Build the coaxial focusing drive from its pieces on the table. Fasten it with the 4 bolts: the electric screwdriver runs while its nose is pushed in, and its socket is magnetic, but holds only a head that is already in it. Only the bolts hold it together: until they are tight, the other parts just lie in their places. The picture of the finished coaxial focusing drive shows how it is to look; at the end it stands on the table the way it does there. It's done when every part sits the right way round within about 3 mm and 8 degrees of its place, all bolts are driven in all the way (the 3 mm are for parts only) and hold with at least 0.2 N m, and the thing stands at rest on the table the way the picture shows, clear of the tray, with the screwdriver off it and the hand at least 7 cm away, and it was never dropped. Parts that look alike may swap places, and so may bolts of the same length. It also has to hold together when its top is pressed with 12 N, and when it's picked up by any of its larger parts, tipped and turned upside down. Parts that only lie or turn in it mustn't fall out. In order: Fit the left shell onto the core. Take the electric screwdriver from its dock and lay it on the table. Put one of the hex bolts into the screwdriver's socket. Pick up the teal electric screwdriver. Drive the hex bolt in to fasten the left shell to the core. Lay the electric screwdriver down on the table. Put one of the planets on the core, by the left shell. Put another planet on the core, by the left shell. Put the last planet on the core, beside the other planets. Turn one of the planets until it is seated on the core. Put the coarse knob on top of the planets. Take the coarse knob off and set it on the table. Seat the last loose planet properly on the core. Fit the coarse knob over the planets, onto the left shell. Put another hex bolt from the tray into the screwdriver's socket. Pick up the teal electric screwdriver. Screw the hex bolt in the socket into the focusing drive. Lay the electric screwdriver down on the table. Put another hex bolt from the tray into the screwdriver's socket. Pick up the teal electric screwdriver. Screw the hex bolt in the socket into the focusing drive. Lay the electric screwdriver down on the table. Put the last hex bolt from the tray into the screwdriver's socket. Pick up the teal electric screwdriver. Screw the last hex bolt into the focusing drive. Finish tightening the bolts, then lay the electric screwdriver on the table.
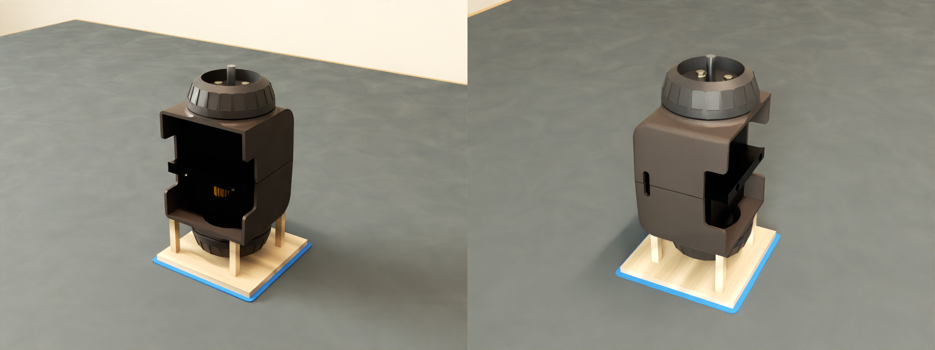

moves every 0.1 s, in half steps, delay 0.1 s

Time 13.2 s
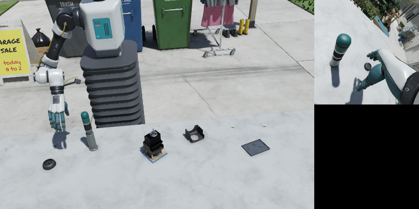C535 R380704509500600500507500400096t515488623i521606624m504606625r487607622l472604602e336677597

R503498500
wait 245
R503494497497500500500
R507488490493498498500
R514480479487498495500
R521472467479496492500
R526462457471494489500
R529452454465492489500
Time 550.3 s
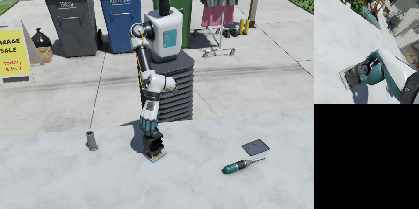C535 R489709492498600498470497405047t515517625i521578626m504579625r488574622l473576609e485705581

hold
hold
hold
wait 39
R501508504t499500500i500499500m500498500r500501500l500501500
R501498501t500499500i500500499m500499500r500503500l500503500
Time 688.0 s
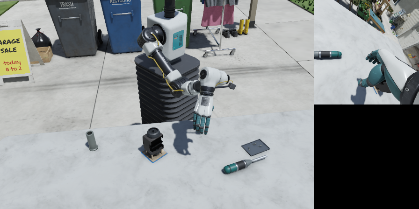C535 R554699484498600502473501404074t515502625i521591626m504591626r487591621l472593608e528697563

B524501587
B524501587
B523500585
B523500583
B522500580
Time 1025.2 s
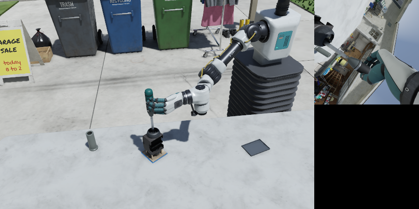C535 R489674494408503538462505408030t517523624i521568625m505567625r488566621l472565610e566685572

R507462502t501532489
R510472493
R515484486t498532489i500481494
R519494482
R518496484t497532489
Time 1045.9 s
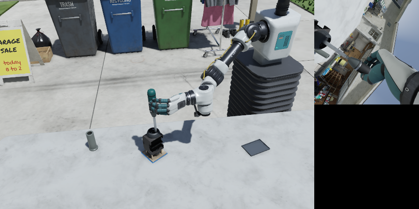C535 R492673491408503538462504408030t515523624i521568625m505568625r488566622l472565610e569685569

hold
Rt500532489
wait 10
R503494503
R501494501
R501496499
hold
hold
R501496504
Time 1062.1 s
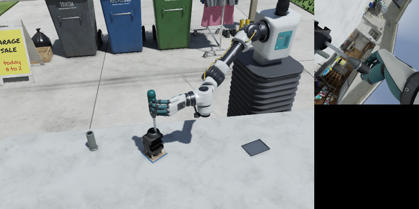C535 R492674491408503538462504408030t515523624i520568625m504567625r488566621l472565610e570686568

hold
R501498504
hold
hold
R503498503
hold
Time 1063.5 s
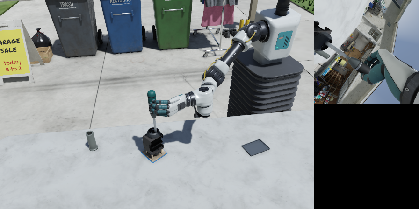C535 R492674491408503538462504408030t515523624i520568625m504567625r488566621l472565610e570686568

Ri500483495
R501498504
R501500504
hold
hold
hold
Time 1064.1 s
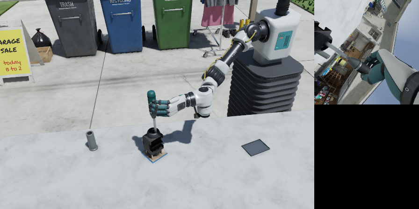C535 R492675491408503538462504408030t515523624i521568625m504567625r487566621l472565610e570686568

R503500503
hold
hold
R503500503
hold
R503502503
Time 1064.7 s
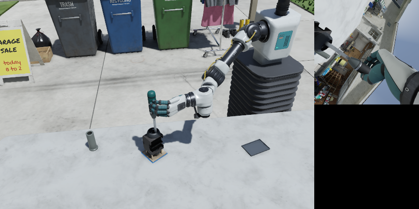C535 R492675491408503538462504408030t515523624i521568625m504567625r487566621l472565610e570686568

hold
R501502504
Rt502535488i500485496m500491497
hold
Rt502533488i500484495r500496499
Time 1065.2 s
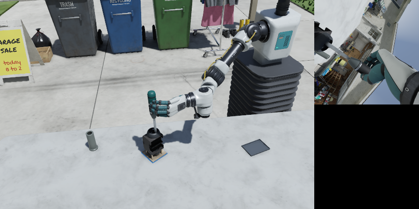C535 R492675491407502538462504407030t515523625i521568625m504567624r488566621l472565610e570686568

R503502503
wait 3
Rt503532489
R500504503
hold
R503494503500500500500
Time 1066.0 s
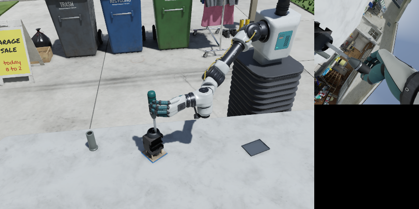C535 R492675491408502538462504408030t515523624i521568625m503567625r487566622l472565610e570686568

R503494503
hold
hold
hold
hold
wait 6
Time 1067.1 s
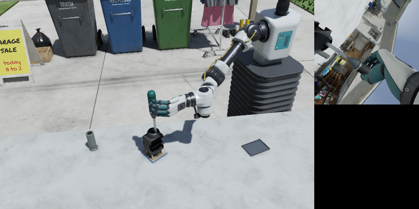C535 R492675491408502538462504408030t515523624i521568625m503567625r487566621l472565610e570686568

hold
hold
hold
hold
hold
hold
hold
Rr501495498
hold
Ri499483494
Rr500496499
Rt503533489
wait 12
Rm501490496
hold
hold
hold
hold
hold
hold
hold
Ri499483495
hold
hold
hold
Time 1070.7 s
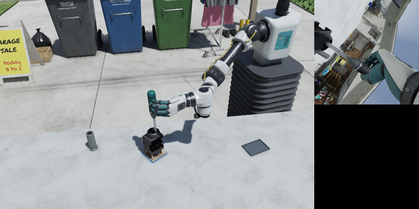C535 R492675491408502538462504408030t515523625i520568625m504567625r487566621l472565610e570686568

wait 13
R503496503
R503490503
R501484504
R500480503
R503472503
R503462503t502533488
R504456504
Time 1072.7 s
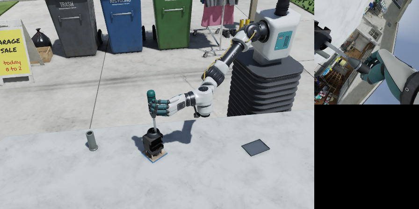C535 R492673491408503538462504408030t516523625i520568625m504567625r487565621l472565610e570685568

R504454504499500499500t499532488r501496499
R510454502499498496500
R521472499500496492500t499532489
R534494496501494486500
R553520489500492476500
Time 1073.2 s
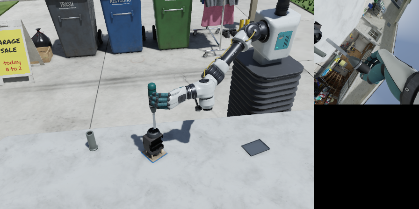C535 R493665490407505537463505407029t517524624i520569625m504567624r488564621l472565610e569683566

R566536486498488469500t498532488
R577544483499486463500
R580548483500486462500
R580548481500486462500
R579550479500486462500t497532488
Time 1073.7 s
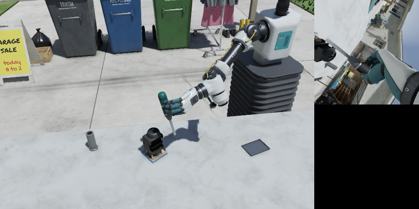C535 R508675486408529528474512404029t517524624i520569625m504567624r488565621l472565610e572686566

R577548481499486460500
R579548482499486460500
R579548482499486460500t498532489
R580550481499486460500i501482494
R577550481499486460500
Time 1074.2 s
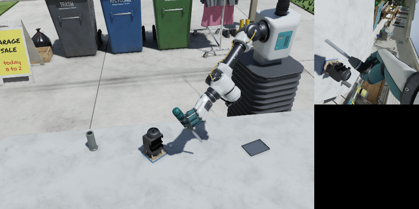C535 R527689480420557518491518402029t516524624i520569625m504567625r488565621l472565610e576690565

R579552479499484460500
R577552481500484459500
R576552479500486459500
R576550479499486460500
R576552479499486460500
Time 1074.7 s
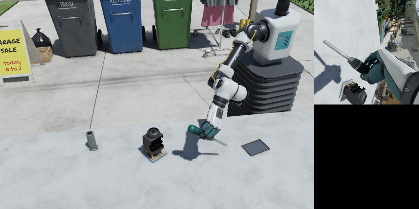C535 R546704474441580509509518402029t515523625i521568625m504567624r488565621l472565610e578692565

R576550479499486460500
R574552480499486460500
R574554480499484460500i499483495
R574554480499484460500
R574554480499486460500
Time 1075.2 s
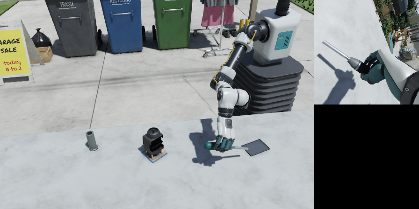C535 R565718468468595503526512404029t515523625i521568625m504567624r488566621l472565610e582695564

R573552482497486462500
R562550484499488466500
R546546488498490474500
R530542491499494484500m501490497
R517540498500498492500
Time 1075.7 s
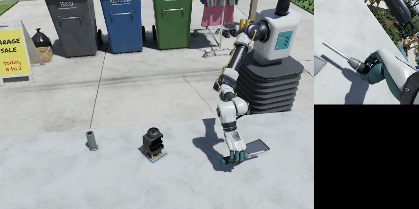C535 R581732463497600501538502408029t514523625i521568625m504567624r488566622l472565610e586697563

R508534500
R504528502t501532488
R501514501
hold
hold
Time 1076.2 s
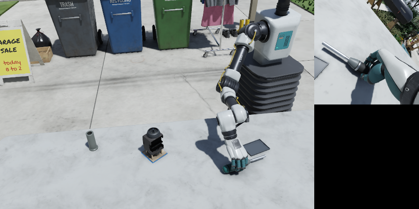C535 R583742463501600501539501408029t514523624i521568625m505567625r488566622l472565610e589698562

Rt501532489
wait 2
Rt502532489
hold
R501496504
R501500504
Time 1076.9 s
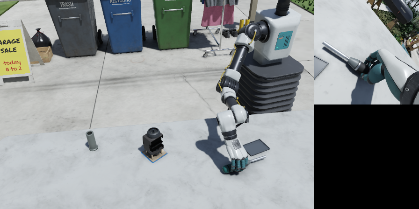C535 R583742463500600501539501408029t515523624i521568625m505567625r488566622l472565610e589698562

R500502503
R501502501
R503494503
Rm500490496
hold
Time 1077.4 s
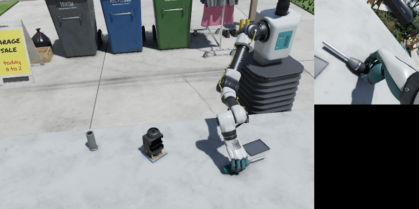C535 R583742463500600501539500408029t515523624i521568625m505567625r488566622l472565610e589698562

Rt502532489
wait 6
R501496501t502525493i499487496m500492497r500496499
Rt500509498i500496499m500497499r500499500
Rt500499500i500501500m500501500r500501500l500501500
Rt500497500i500503500m500503500r500503500l500504500
Rt500496500i500505500m500505500r500505500l500506500
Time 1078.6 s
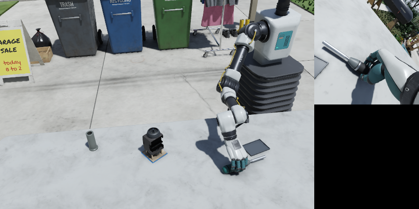C535 R583742463501600501539500408033t515521625i521569625m504568625r488567622l472566610e589698562

R501496504t500488499i500513500m500513500r500511500l500513500
Rt500491499i500510500m500510500r500511500l501513500
Rt500495500i500506500r500509500l501510499
Rt500501500
Rl500502500
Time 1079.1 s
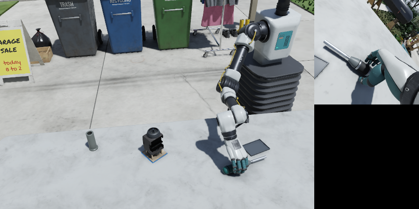C535 R583742463501600501539500408054t515511624i521581625m504580625r488580622l473582609e589698562

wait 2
R501494501
R503482503
R503470503
R501454504
R500446503
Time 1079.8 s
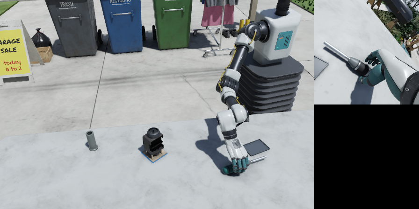C535 R583740463501600501539500408053t515513624i521581626m504580625r488581622l473583609e589698562

R500448503
R501462501
R503478503
hold
hold
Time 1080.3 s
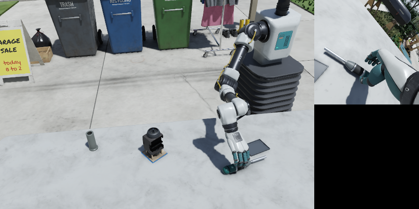C535 R583731463501600501539500408053t515513624i521581626m504580625r488581622l473583609e587696561

hold
hold
R501496501
hold
hold
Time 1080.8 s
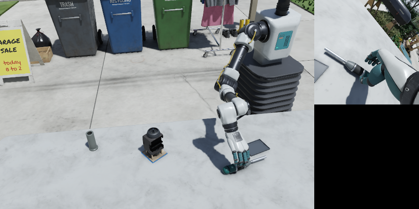C535 R583731463501600501539501408053t515513624i521581626m504580625r488581622l473583609e586696561

hold
hold
hold
hold
hold
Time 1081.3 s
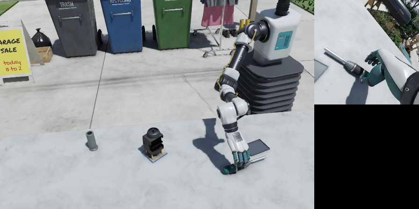C535 R583731463501600501539500408053t515513624i521581626m504580625r488581622l473583609e587696561

done
